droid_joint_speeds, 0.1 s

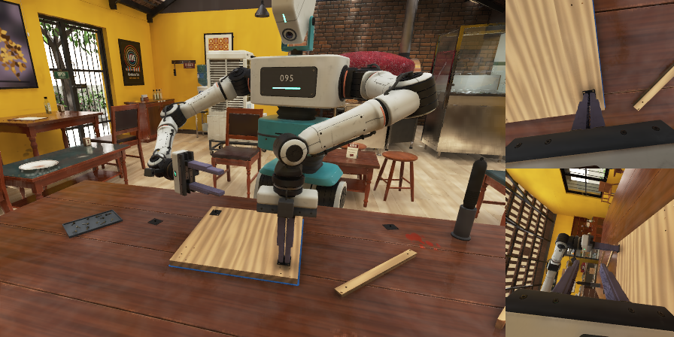R joints 51 48 -80 84 -5 50 -30, 476 -49 165, 10 100 0, 0 0 -100, 50. L joints 87 30 -110 80 -89 69 -111, 523 176 40, 1 0 -100, -31 95 0, 3. Torso joints 360. Base. Camera 1046 389 440, -82 -47 -31, -50 87 1

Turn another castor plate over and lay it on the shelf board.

[0.00, 0.00, 0.00, -0.01, 0.00, 0.00, 0.00, 0.61, -0.09, -0.04, -0.02, -0.09, -0.03, -0.07, -0.03, 1.00, 0.000, 0.000, 0.000, 0.00]
